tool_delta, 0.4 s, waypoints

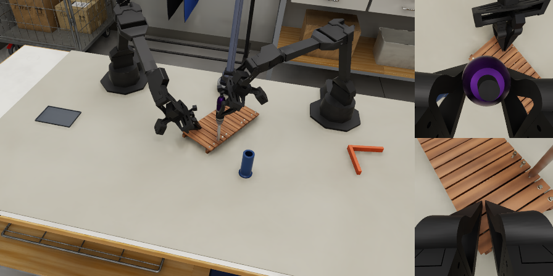R 1 852 958, 61 77 20, 31 0 -95, 4. L 75 726 900, -43 90 -2, -5 0 100, 30. Camera 887, 3 69 73, 100 -4 0

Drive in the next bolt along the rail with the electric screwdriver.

R500500500500500500500 L500500500500500500495
